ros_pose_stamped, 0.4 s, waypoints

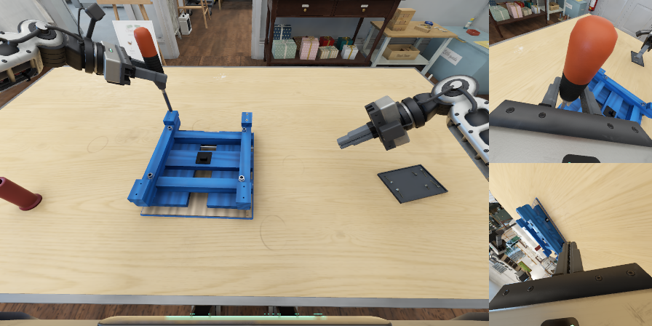R 455 -254 107, 2 76 -65, -32 -61 -72, 2. L 606 225 209, 43 -75 -49, -86 -50 1, 36. Base. Head 0 52. Camera 115 0 457, 62 0 -79, 0 -100 0
right_pose: {position: {x: 0.4554, y: -0.2535, z: 0.1071}, orientation: {x: -0.896, y: 0.150, z: 0.059, w: 0.414}}
right_gripper: {position: 0.0017}
left_pose: {position: {x: 0.6059, y: 0.2246, z: 0.2086}, orientation: {x: 0.749, y: -0.430, z: 0.436, w: 0.254}}
left_gripper: {position: 0.0361}
base: {forward: 0.0000, left: 0.0000, turn_left: 0.000}
head: {pan: 0.001, tilt: 0.909}

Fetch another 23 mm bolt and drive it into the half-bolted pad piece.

right_pose: {position: {x: 0.4720, y: -0.2065, z: 0.1163}, orientation: {x: -0.860, y: -0.093, z: -0.066, w: 0.498}}
right_gripper: {position: 0.0000}
left_pose: {position: {x: 0.6062, y: 0.2247, z: 0.2079}, orientation: {x: 0.749, y: -0.431, z: 0.435, w: 0.253}}
left_gripper: {position: 0.0262}
